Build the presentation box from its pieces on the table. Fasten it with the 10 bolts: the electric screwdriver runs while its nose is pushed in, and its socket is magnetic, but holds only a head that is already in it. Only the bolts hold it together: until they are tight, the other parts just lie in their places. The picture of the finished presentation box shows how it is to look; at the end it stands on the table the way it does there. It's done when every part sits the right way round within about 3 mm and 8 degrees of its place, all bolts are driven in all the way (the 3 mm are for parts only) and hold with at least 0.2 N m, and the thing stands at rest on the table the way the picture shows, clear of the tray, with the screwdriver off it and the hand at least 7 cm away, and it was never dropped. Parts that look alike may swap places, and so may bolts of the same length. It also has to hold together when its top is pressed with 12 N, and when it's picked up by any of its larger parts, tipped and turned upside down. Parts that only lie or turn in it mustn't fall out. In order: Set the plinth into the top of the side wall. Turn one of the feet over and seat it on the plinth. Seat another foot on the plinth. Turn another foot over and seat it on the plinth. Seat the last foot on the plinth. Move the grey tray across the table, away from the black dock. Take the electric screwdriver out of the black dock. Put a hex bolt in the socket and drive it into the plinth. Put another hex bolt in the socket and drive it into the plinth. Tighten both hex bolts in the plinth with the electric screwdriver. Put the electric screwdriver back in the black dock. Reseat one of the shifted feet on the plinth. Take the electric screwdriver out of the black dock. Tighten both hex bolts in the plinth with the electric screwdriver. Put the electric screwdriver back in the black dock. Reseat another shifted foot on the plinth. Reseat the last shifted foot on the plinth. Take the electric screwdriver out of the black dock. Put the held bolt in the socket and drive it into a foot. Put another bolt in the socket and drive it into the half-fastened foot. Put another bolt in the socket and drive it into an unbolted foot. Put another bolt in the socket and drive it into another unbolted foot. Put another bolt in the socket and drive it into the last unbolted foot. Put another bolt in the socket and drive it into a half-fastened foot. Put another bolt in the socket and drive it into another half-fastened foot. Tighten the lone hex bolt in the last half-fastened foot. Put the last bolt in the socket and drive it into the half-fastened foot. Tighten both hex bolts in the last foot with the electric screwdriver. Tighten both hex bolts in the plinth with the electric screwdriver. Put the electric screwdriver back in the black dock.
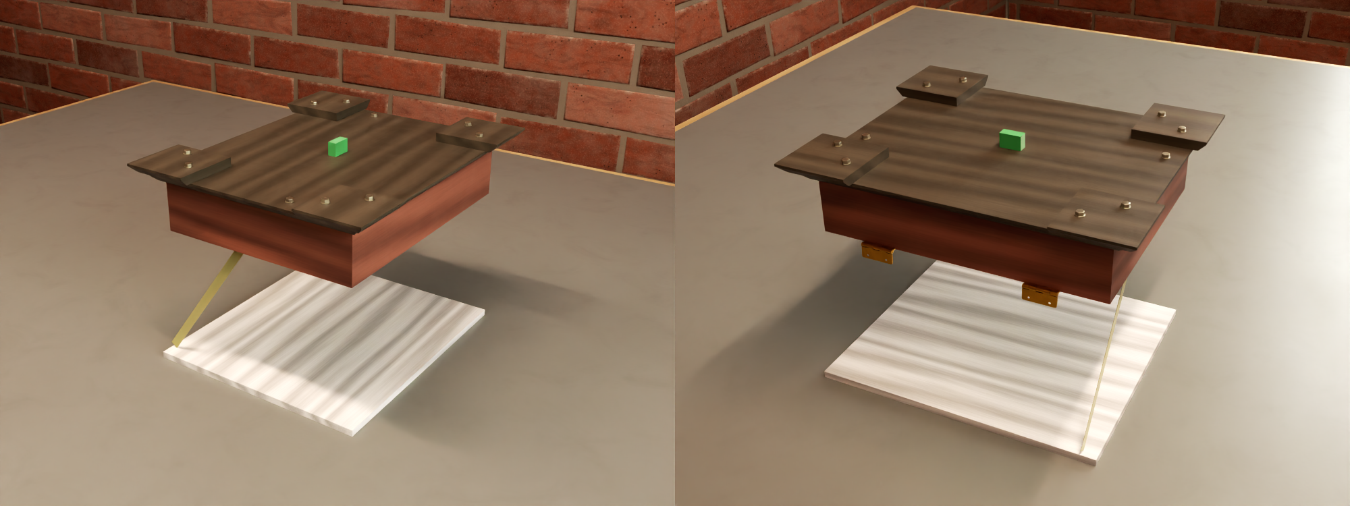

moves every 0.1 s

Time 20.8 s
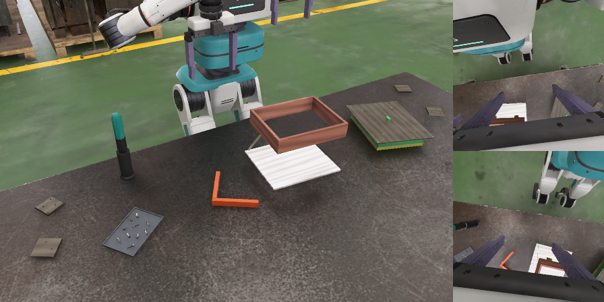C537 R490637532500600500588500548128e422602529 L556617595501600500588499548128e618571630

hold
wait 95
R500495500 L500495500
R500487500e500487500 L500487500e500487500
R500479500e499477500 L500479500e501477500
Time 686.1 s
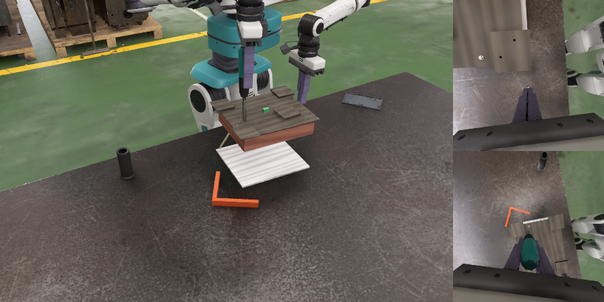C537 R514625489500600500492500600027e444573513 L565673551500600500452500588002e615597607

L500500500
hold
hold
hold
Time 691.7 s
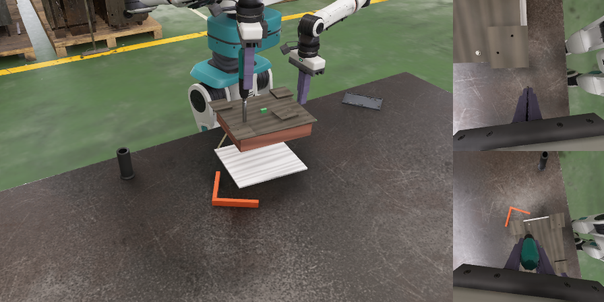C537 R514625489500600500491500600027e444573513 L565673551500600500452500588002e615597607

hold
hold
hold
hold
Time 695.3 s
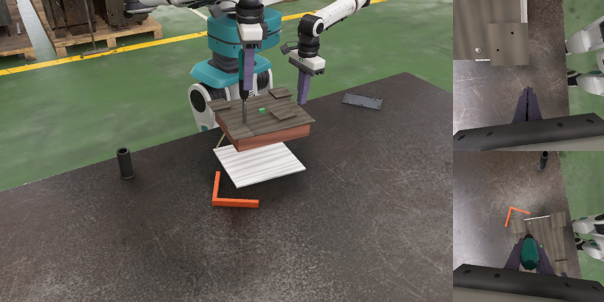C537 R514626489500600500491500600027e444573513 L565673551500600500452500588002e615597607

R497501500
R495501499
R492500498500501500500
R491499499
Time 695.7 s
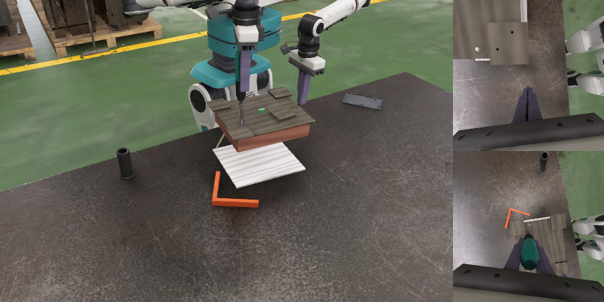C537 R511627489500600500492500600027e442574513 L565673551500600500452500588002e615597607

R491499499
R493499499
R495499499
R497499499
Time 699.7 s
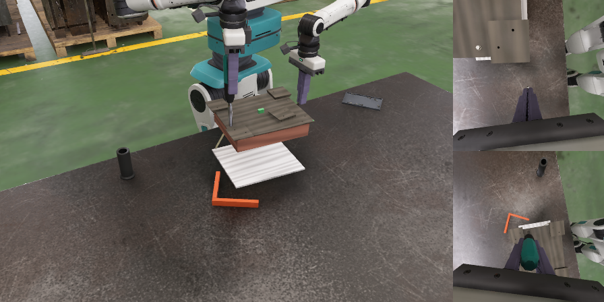C537 R504628488500600501492499600027e437577516 L565673551500600500452500588002e615597607

hold
hold
R500500499
hold
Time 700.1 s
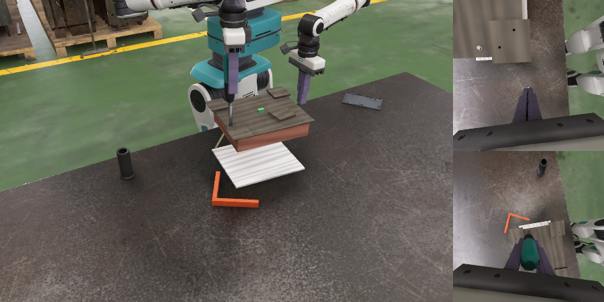C537 R504628488500600500492500600027e436577516 L565673551500600500452500588002e615597607

hold
hold
R500501500
hold
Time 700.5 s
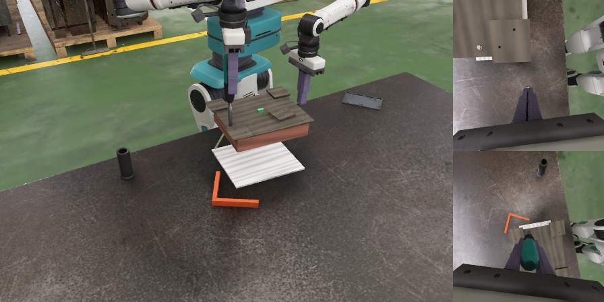C537 R504628488500600500492500600027e436577516 L565673551500600500452500588002e615597607

R501500499500500500490
R501501499500500501490
R500500500500500501490
R500501500499500500490
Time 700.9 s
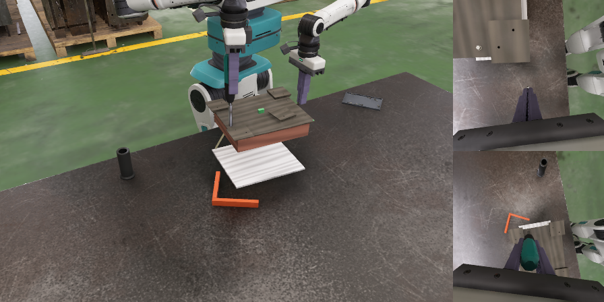C537 R504628488500600500492500600027e437577516 L565673551500600500452500588002e615597607

hold
hold
hold
hold
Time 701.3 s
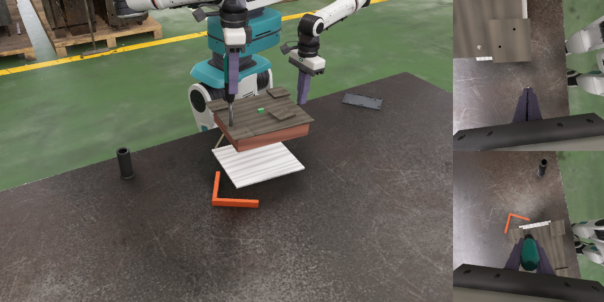C537 R504628488500600500492500600027e437577516 L565673551500600500452500588002e615597607

R499503499
R499506500
hold
hold
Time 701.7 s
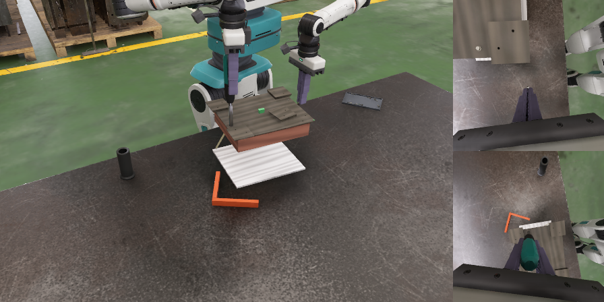C537 R504629488501600499491501600027e436578516 L565673552500600500452500588002e615597607

R499502499
R500502499500496501500
R498502499500477500500e499498501
R498502501500457500500
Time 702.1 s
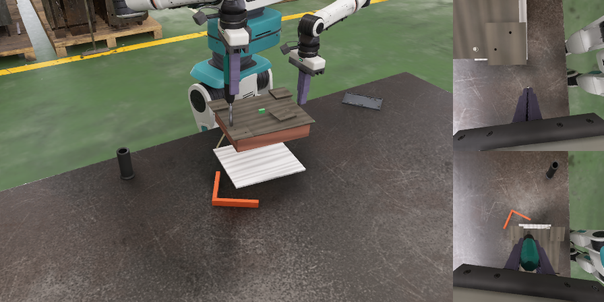C537 R504628488500600500467501594027e436577516 L565673551500600500452500588002e615597607

R499501501500449501500
R500503501500447501500
R499503501501447500500
R498503501501447500500e497500501
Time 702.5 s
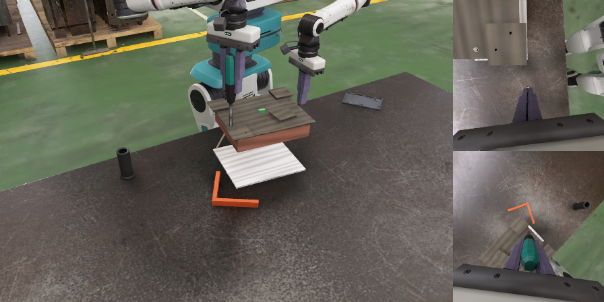C537 R504629488499600499409499542026e437578516 L565673551500600500452500588002e615597607

R498502501500447499500
R498502501501447500500
R497502500502448500500
R497502500502448501500
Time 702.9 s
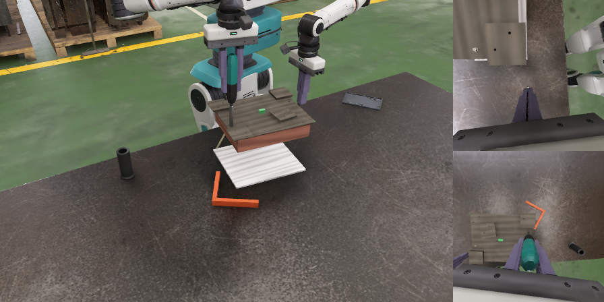C537 R503628488501600498407500464027e435578517 L565673551500600500452500588002e615596607

R498503500502447502500
R498502500502447501500e501499500
R498501500501447501500
R498502499500448501500
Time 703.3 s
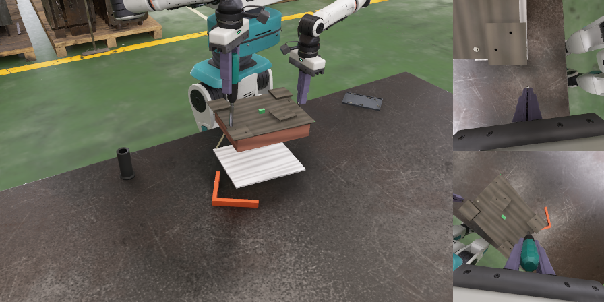C537 R502628488501600500462501407027e435579517 L565673551500600500452500588002e615597607

R499503499500448501500
R499501499500447501500
R499502498501447500500e501498500
R500503498501448500500
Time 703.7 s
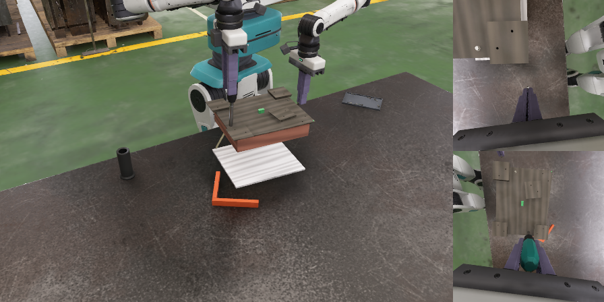C537 R502629487501600500540500408027e435579516 L565674551500600500452500588002e615597607

R501502499500448500500
R501502498501447500500
R501502497501447500500
R501502498499448501500
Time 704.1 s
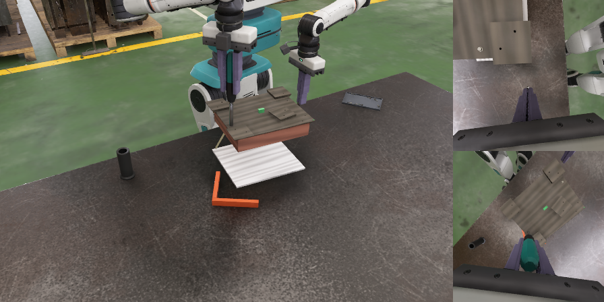C537 R503629487501600501594499466027e435579516 L565673551500600500452500588002e615597607

R502501499498448501500e503497499
R502502500498447501500
R501502500499448500500
R500501500500453500500
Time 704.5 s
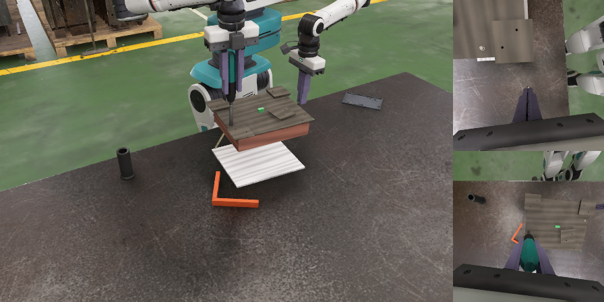C537 R504629487501600501590498543026e436579516 L565673551500600500452500588002e615597607

R500499500500472501500
R500498500
hold
hold
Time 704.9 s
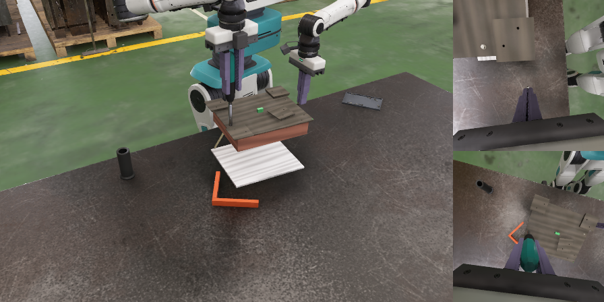C537 R504628487500600501582500557027e437579516 L565673551500600500452500588002e615597607

R499498500499500500500
hold
R501499499
R501498499
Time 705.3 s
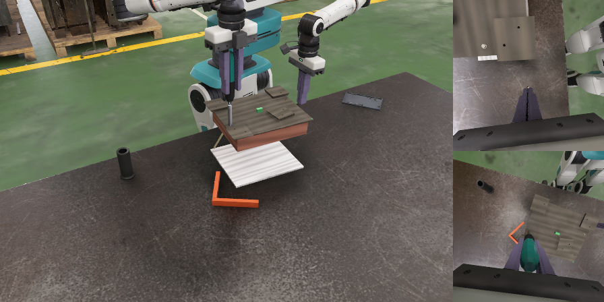C537 R504628487500600500582500557027e436579516 L565673551500600500452500588002e615597607

hold
hold
hold
hold
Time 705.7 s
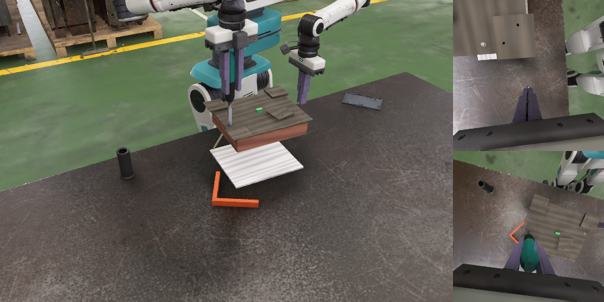C537 R504628487500600500582501557027e437579515 L565673551500600500452500588002e615597607

hold
hold
hold
hold
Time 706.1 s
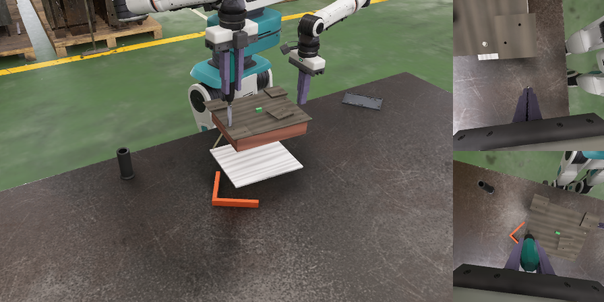C537 R504628487499600500582501557027e437579515 L565673551500600500452500588002e615597607

R501499501
hold
hold
hold
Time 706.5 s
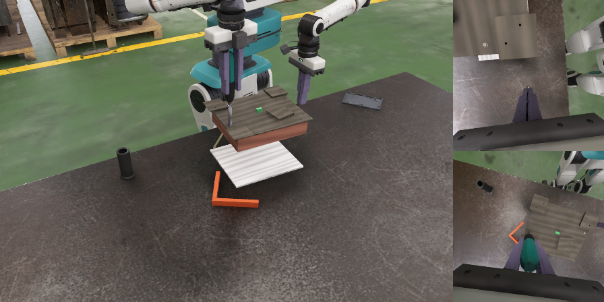C537 R504628487500600500582500557027e436579516 L565673551500600500452500588002e615597607

hold
hold
hold
hold
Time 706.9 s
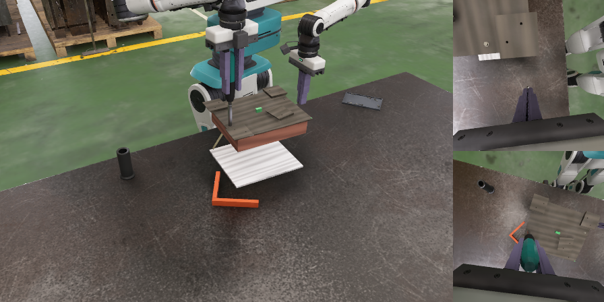C537 R504628487500600500582501557027e437579515 L565673551500600500452500588002e615597607

hold
hold
hold
hold
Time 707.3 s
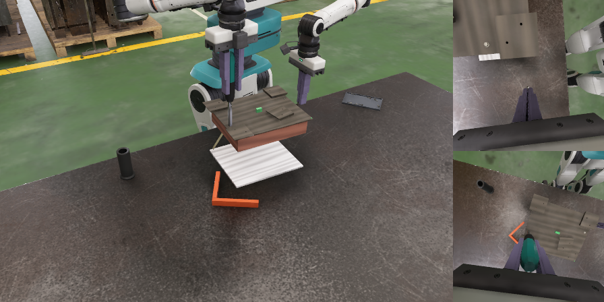C537 R504628487500600499582501557027e437579516 L565673551500600500452500588002e615597607

hold
R500498500
R500497501
R500495501
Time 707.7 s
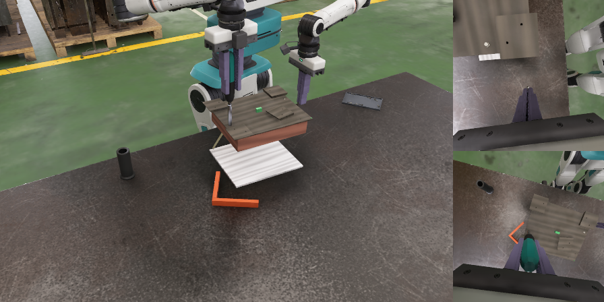C537 R504628487499600499582501557027e437579516 L565673551500600500452500588002e615597607

R500492501
R500489501
R500489500
R501489500
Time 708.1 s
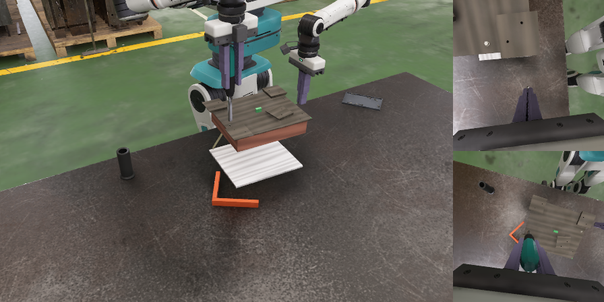C537 R504624487500600500582500557027e437578515 L565673551500600500452500588002e615597607

R501491500
R500494500
hold
hold
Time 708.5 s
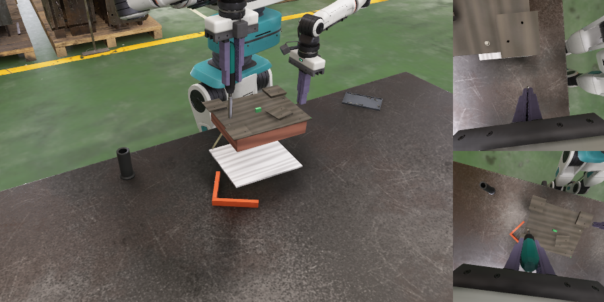C537 R504622487500600500582500557027e438577515 L565673551500600500452500588002e615597607

hold
hold
hold
hold
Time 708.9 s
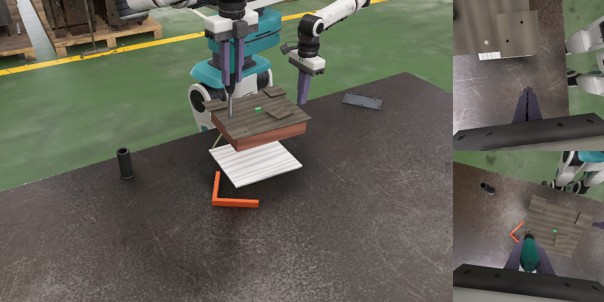C537 R504622487500600500582500557027e438577515 L565673551500600500452500588002e615597607

hold
hold
hold
hold
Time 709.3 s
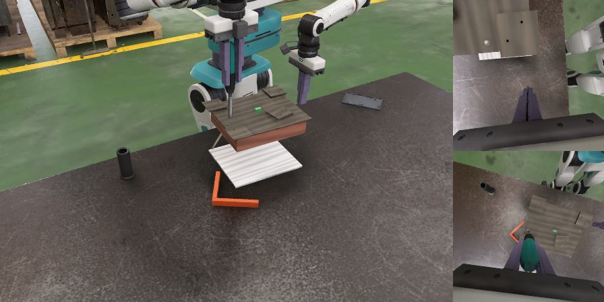C537 R504622487500600500582500557027e438577515 L565673551500600500452500588002e615597607

hold
hold
hold
hold
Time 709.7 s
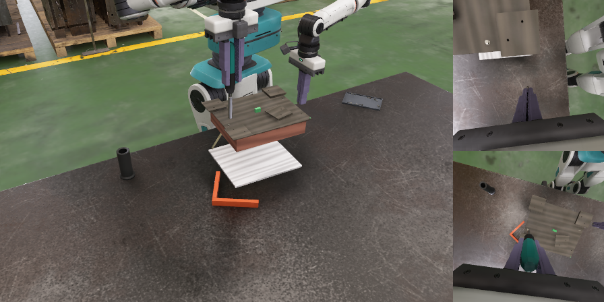C537 R504622487500600500582500557027e438577515 L565673551500600500452500588002e615597607

hold
hold
hold
hold
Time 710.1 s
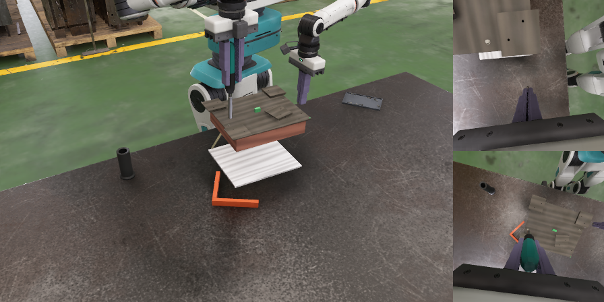C537 R504622487500600500582500557027e438577515 L565673551500600500452500588002e615597607

hold
hold
hold
hold
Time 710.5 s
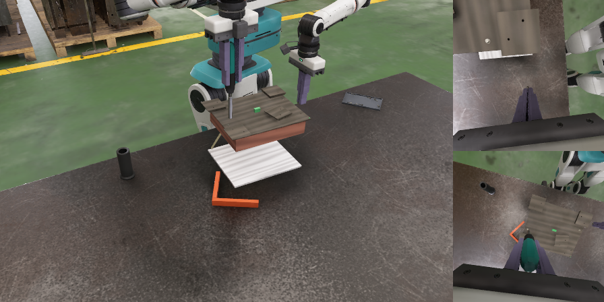C537 R504622487500600500582500557027e438577515 L565673551500600500452500588002e615597607

hold
hold
hold
hold
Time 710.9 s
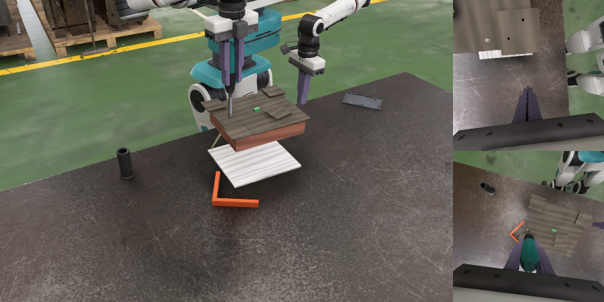C537 R504622487500600500582500557027e438577515 L565673551500600500452500588002e615597607

hold
hold
hold
hold
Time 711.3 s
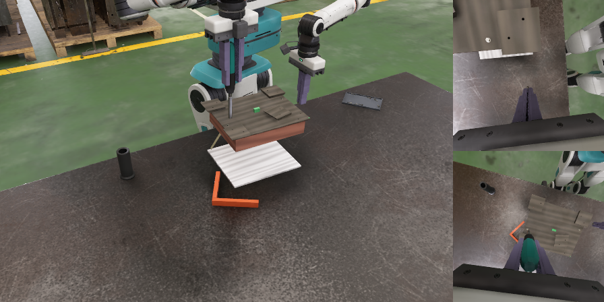C537 R504622487500600500582500557027e438577515 L565673551500600500452500588002e615597607

hold
hold
hold
hold
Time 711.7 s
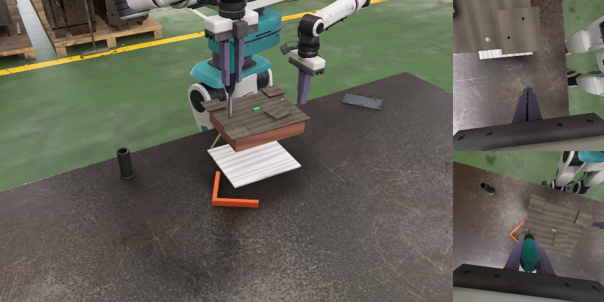C537 R504622487500600500582500557027e438577515 L565673551500600500452500588002e615597607

hold
hold
hold
hold
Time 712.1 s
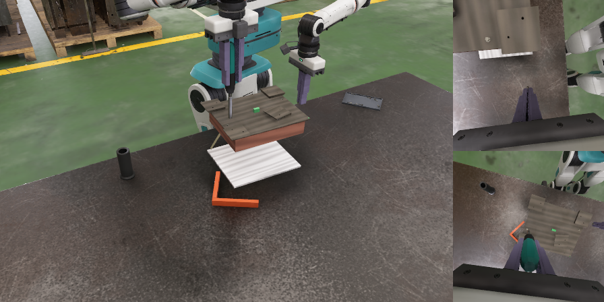C537 R504622487500600500582500557027e438577515 L565673551500600500452500588002e615597607

hold
hold
hold
hold
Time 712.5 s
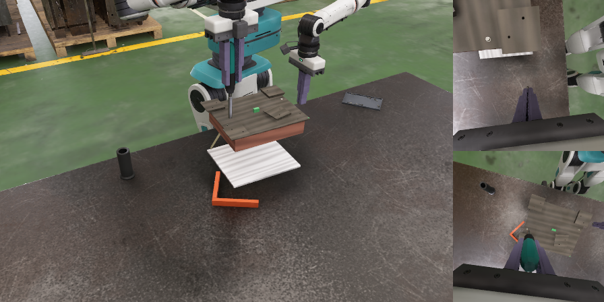C537 R504622487500600500582500557027e438577515 L565673551500600500452500588002e615597607

hold
hold
hold
hold
